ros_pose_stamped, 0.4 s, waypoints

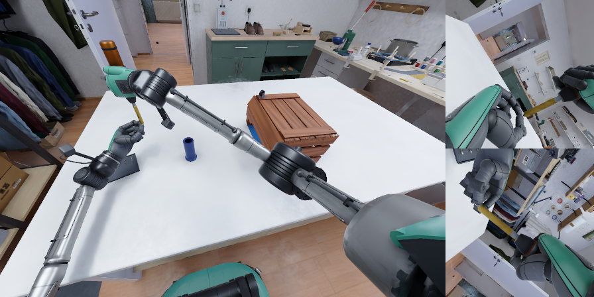R 682 136 1036, 99 1 -12, -2 99 -14, 0, tips 35 64 102, 20 39 67, 6 37 67, -9 33 62, -22 32 59. L 621 133 905, 26 -93 25, -96 -26 3, 0, tips 17 -40 106, 19 -52 108, 7 -45 63, -10 -43 56, -22 -42 51. Base. Head -14 37. Camera 163 -20 1243, 65 -19 -74, -23 -97 4
right_pose: {position: {x: 0.6823, y: 0.1358, z: 1.0364}, orientation: {x: -0.057, y: 0.745, z: -0.046, w: 0.663}}
right_gripper: {position: 0.0000}
right_thumb: {thumb_x: 0.0345, thumb_y: 0.0643, thumb_z: 0.1023}
right_index: {index_x: 0.0201, index_y: 0.0385, index_z: 0.0666}
right_middle: {middle_x: 0.0056, middle_y: 0.0370, middle_z: 0.0667}
right_ring: {ring_x: -0.0093, ring_y: 0.0334, ring_z: 0.0622}
right_little: {little_x: -0.0219, little_y: 0.0321, little_z: 0.0591}
left_pose: {position: {x: 0.6214, y: 0.1332, z: 0.9054}, orientation: {x: 0.494, y: -0.360, z: 0.622, w: 0.489}}
left_gripper: {position: 0.0000}
left_thumb: {thumb_x: 0.0174, thumb_y: -0.0400, thumb_z: 0.1060}
left_index: {index_x: 0.0189, index_y: -0.0524, index_z: 0.1084}
left_middle: {middle_x: 0.0066, middle_y: -0.0446, middle_z: 0.0629}
left_ring: {ring_x: -0.0100, ring_y: -0.0431, ring_z: 0.0558}
left_little: {little_x: -0.0223, little_y: -0.0422, little_z: 0.0509}
base: {forward: 0.0000, left: 0.0000, turn_left: 0.000}
head: {pan: -0.240, tilt: 0.652}

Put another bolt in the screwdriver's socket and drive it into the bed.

right_pose: {position: {x: 0.6819, y: 0.1357, z: 1.0369}, orientation: {x: -0.057, y: 0.746, z: -0.046, w: 0.662}}
right_thumb: {thumb_x: 0.0341, thumb_y: 0.0649, thumb_z: 0.1022}
right_index: {index_x: 0.0202, index_y: 0.0461, index_z: 0.0562}
right_middle: {middle_x: 0.0047, middle_y: 0.0469, middle_z: 0.0596}
right_ring: {ring_x: -0.0103, ring_y: 0.0444, ring_z: 0.0552}
right_little: {little_x: -0.0229, little_y: 0.0401, little_z: 0.0481}
left_pose: {position: {x: 0.6212, y: 0.1331, z: 0.9059}, orientation: {x: 0.494, y: -0.360, z: 0.622, w: 0.489}}
left_thumb: {thumb_x: 0.0188, thumb_y: -0.0455, thumb_z: 0.1031}
left_index: {index_x: 0.0199, index_y: -0.0473, index_z: 0.1049}
left_middle: {middle_x: 0.0066, middle_y: -0.0447, middle_z: 0.0634}
left_ring: {ring_x: -0.0100, ring_y: -0.0431, ring_z: 0.0555}
left_little: {little_x: -0.0220, little_y: -0.0423, little_z: 0.0511}
base: {forward: 0.0000, left: 0.0001, turn_left: 0.000}
